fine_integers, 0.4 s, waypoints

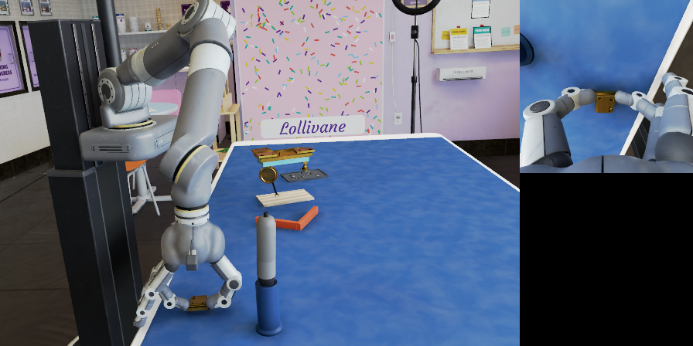R 434 -483 15, -5 -2 -100, -95 -31 5, 30, tips 0 -29 158, 30 101 174, 0 24 160, -30 105 172. Base. Camera 779 -1210 504, -26 92 -28, 96 26 -6
43421,-48290,1521,25087,-18234,-432,2971,0,-2897,15761,3034,10098,17353,0,2403,15993,-3034,10465,17152,0,0,0

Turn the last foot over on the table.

43011,-47158,3762,25085,-18238,-455,1456,0,-2512,15646,3034,9958,17364,0,1813,15803,-3034,10072,17348,0,1,-1
